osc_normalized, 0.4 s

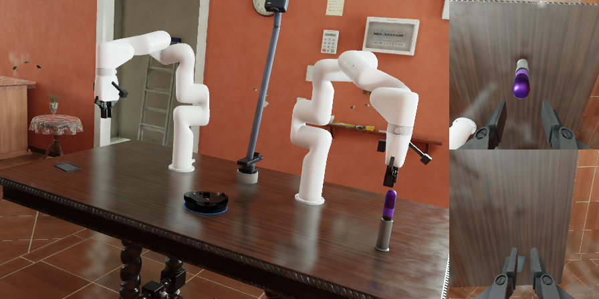R 480 -445 308, 1 6 -100, 100 -3 1, 20. L 384 682 252, 0 -1 -100, 100 3 0, 52. Camera 1949 877 649, -86 -45 -23, -48 88 9

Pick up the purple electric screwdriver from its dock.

[-0.002, -0.134, 0.059, -0.057, -0.004, 0.001, 0.56, 0.000, 0.000, 0.000, 0.000, 0.000, 0.000, -0.16]
